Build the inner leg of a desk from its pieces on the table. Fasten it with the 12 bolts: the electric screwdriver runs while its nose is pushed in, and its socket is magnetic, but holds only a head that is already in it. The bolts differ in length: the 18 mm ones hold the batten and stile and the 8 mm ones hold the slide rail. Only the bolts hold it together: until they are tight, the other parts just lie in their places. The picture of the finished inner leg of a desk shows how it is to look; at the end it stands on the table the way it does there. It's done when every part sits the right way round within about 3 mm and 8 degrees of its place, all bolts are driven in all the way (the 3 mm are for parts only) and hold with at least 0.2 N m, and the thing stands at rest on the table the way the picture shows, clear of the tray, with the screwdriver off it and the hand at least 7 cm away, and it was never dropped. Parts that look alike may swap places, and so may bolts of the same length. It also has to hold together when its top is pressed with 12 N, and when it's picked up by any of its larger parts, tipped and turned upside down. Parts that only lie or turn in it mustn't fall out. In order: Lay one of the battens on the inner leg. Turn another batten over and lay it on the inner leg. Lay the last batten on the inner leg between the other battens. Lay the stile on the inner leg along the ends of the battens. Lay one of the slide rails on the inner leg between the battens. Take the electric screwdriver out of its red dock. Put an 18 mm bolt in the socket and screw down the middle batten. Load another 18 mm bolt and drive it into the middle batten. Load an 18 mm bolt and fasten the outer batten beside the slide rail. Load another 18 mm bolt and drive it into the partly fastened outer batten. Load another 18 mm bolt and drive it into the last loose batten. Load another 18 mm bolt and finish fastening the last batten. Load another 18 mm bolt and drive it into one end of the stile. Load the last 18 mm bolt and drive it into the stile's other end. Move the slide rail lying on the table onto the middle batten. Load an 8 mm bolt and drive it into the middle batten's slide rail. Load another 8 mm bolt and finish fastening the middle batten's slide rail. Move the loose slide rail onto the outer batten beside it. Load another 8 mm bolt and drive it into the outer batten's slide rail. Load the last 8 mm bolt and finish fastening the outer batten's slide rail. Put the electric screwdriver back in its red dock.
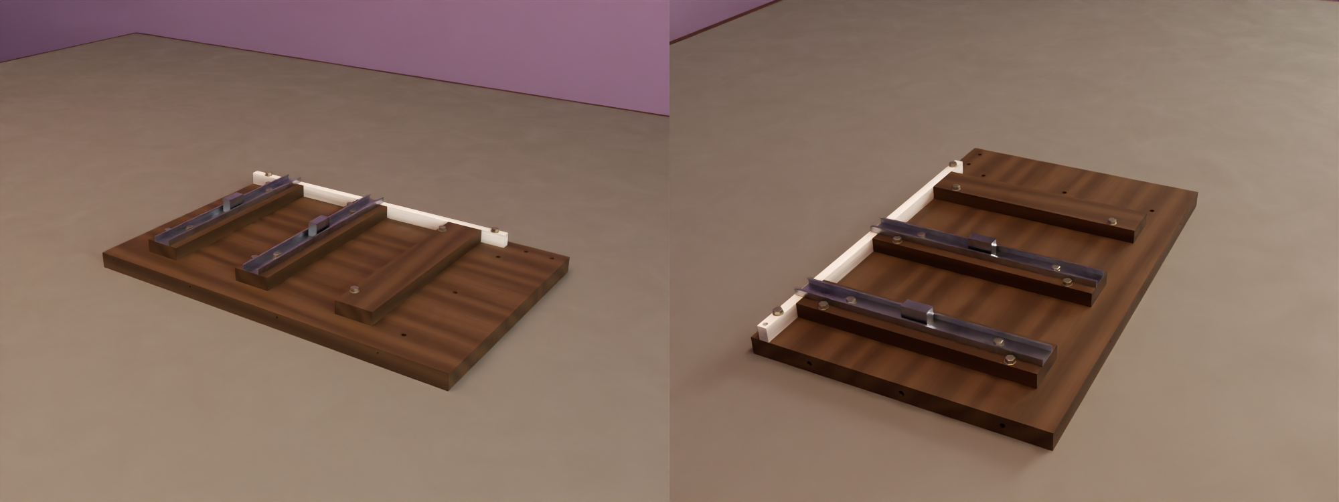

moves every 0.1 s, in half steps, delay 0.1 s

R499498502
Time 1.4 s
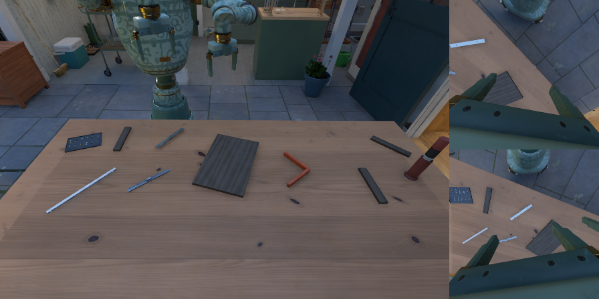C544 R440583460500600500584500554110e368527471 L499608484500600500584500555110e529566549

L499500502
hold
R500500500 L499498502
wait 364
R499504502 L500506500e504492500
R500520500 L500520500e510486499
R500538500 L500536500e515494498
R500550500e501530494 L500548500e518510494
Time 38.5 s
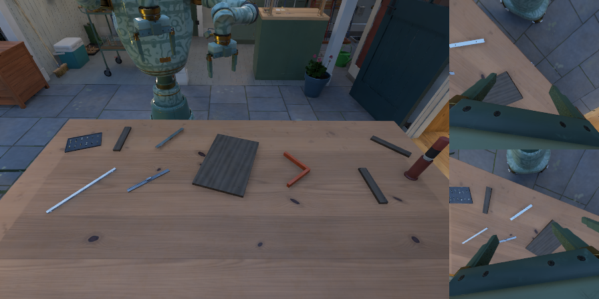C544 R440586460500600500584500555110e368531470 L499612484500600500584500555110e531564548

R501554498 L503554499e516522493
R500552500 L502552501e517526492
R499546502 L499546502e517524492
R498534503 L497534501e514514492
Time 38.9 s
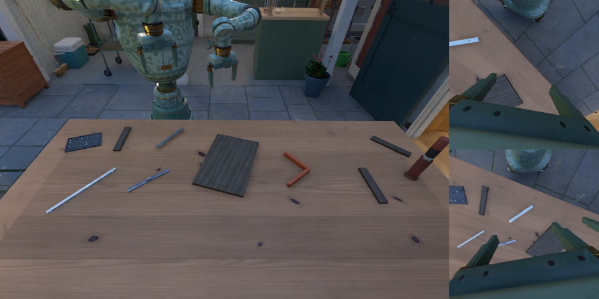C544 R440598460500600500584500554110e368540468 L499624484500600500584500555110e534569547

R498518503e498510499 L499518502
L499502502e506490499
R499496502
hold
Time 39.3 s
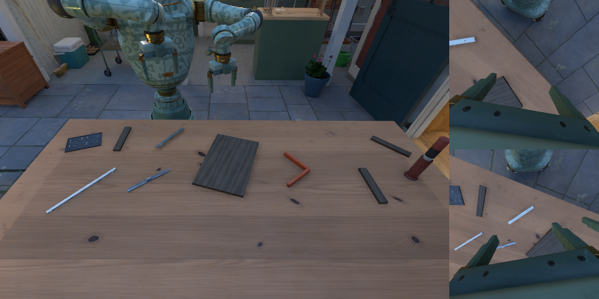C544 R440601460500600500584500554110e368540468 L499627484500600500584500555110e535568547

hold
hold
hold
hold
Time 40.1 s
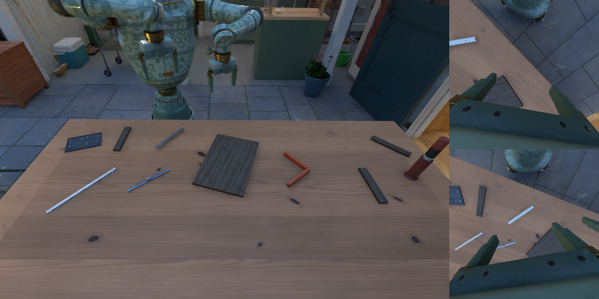C544 R441601459500600500584500554110e369541468 L500627483500600500584500554110e538569545

B512520486
L502500501 B514523483
B516527481
B518530478
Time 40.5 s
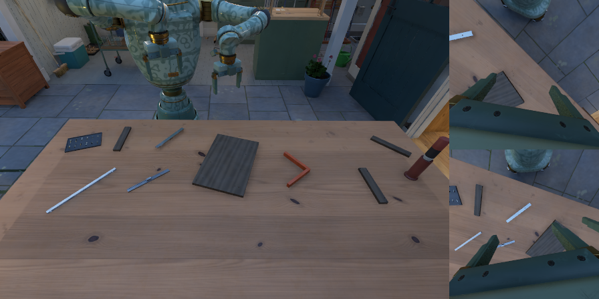C544 R446601457500600500587500550110e375541469 L506627477500600500587500550110e547569537

B520533476
B522536474
B523538473
B524539472
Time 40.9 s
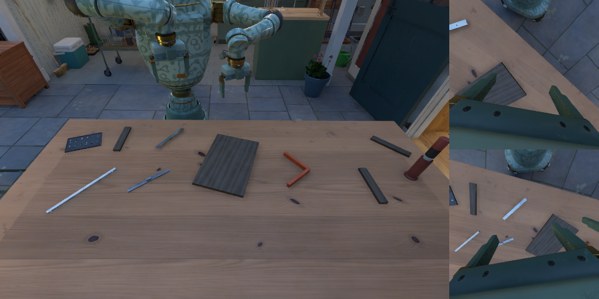C544 R453601452500600500590500543110e384541469 L515627468500600500590500543110e561569524

B524540471
B525541470
B525541470
B525541471
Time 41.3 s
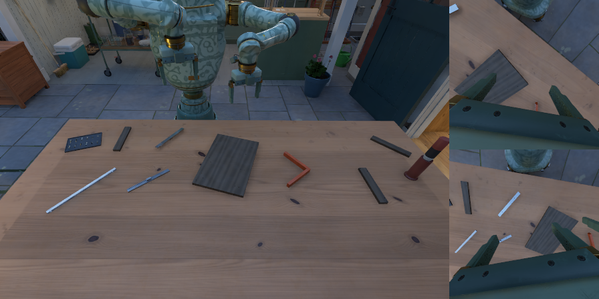C544 R462601445500600500594500535110e395541468 L525627456500600500594500535110e576569507

B525541471
B524539472
B523537473
B522536474
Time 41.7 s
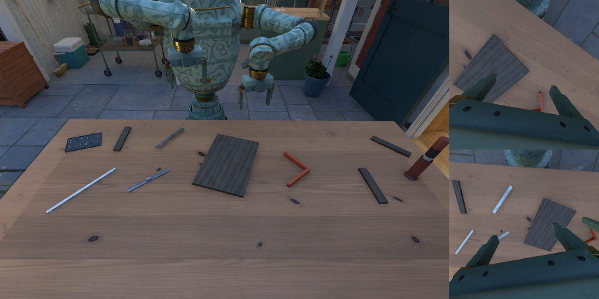C544 R470601438500600500596500527110e405541467 L534627443500600500596500527110e589569490

R499498502 B520534476
B518530478
B516527480
B514524483
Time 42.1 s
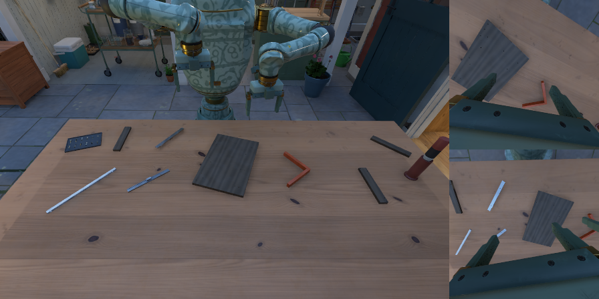C544 R476601432500600500598500520110e413541465 L540627432500600500598500520110e597569476

B512520486
B509516489
B507512492
B504507495
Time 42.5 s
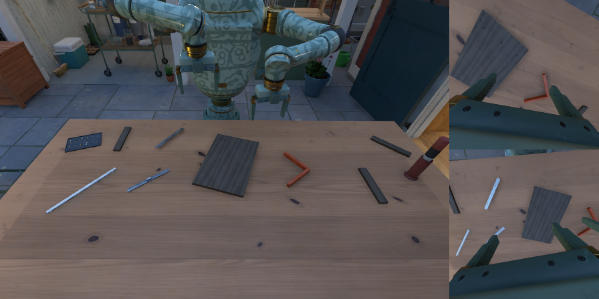C544 R480601428500600500599500516110e417541464 L544627426500600500599500516110e602569468

hold
hold
hold
hold
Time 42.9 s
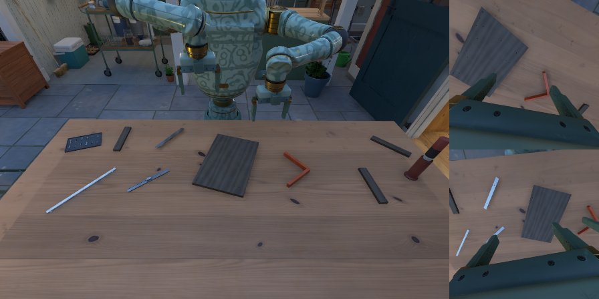C544 R480601427500600500599500515110e417541464 L544627425500600500599500516110e602569467

hold
hold
hold
hold
hold
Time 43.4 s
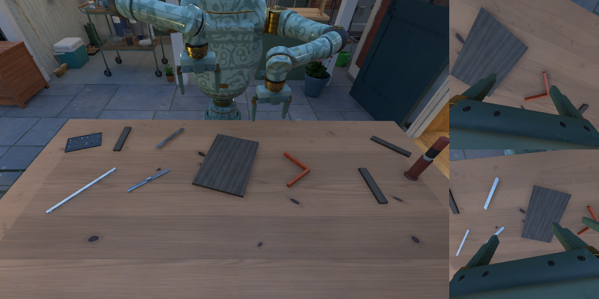C544 R480601427500600500599500515110e417541464 L544627425500600500599500516110e602569467

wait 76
R496500502500504500500
R486506503500512500500
R474514505498526499495
R454526509497544501500
R438534513497560501491
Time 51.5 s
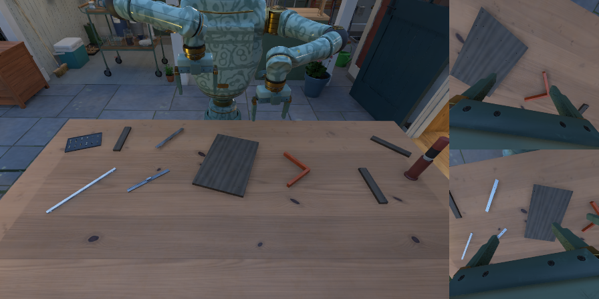C544 R476603428500600499600500501105e411543465 L544627425500600500599500516110e602569467

R432538515497566498500
R432538515497568498496
R430536515497570498500
R428536514497570498496
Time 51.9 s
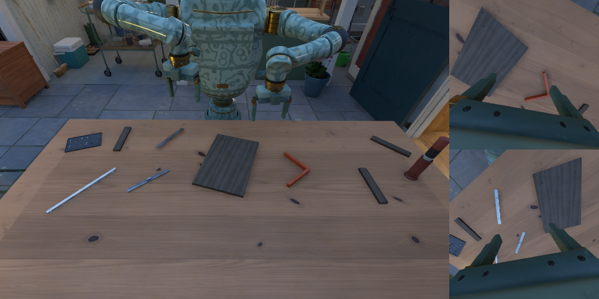C544 R461612431500600497588498453097e397548471 L544627425500600500599500516110e602569467

R429534513497568498500
R431534514497568498496
R431534514497570498500
R430536515496570495496
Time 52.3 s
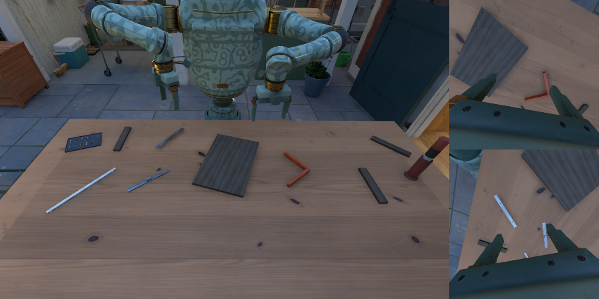C544 R445620434500600494553495415089e385555479 L544627425500600500599500516110e602569467

R428538517496568495500
R428540517496568495496
R428536517497570493500
R428534517497570493496
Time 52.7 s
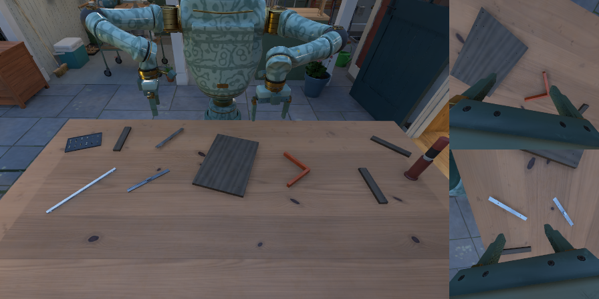C544 R430628438500600491503491400081e374562490 L544627425500600500599500516110e602569467

R430534515497568493500
R430534515497568493496
R430536515497568493500
R430538515497568493496
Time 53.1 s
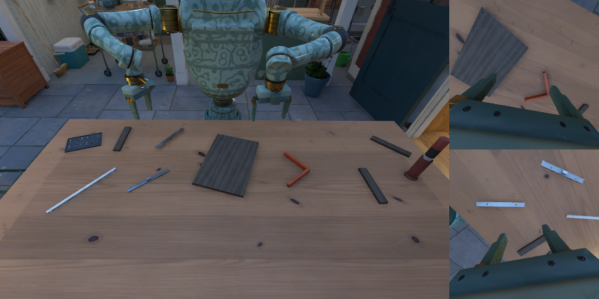C544 R414636441500599489452490413073e367568503 L544627425500600500599500516110e602569467

R428538514495568492500
R426538513495568492496
R428538514496568491500
R432536515496568491496
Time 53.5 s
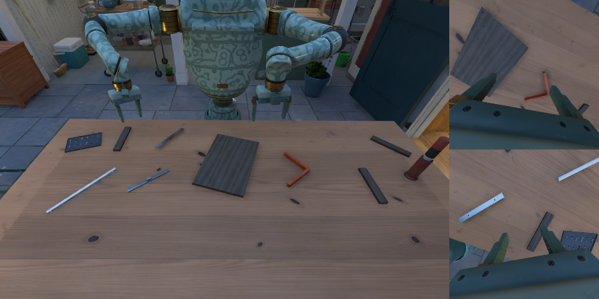C544 R398645444500599486415493448065e364571514 L544627425500600500599500516110e602569467

R432534515496566491500
R438532513496560491500
R454524509497544493500
R471512506498528496500
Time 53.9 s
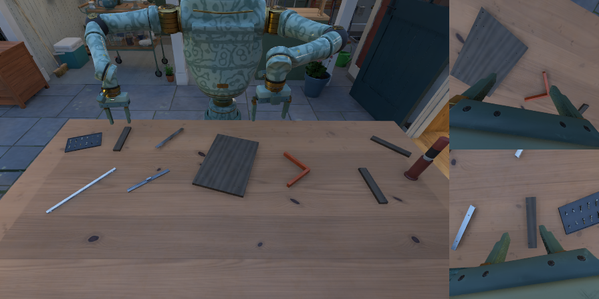C544 R385652447500599484400499493061e362572520 L544627425500600500599500516110e602569467

hold
R497500501500504500503
R500500500500500500500
R502500501500498500496
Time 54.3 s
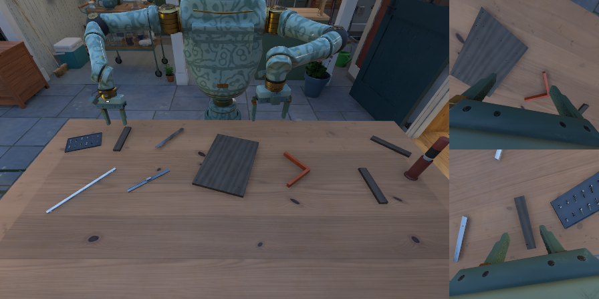C544 R382653448500599483400500502064e362572521 L544627425500600500599500516110e602569467

hold
hold
hold
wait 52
R499506502503500499497
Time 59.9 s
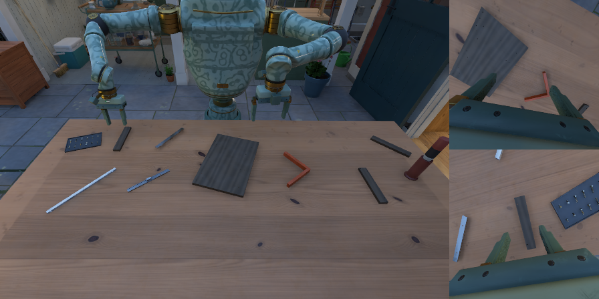C544 R382653448500599483400500501060e362572521 L544627425500600500599500516110e602569467

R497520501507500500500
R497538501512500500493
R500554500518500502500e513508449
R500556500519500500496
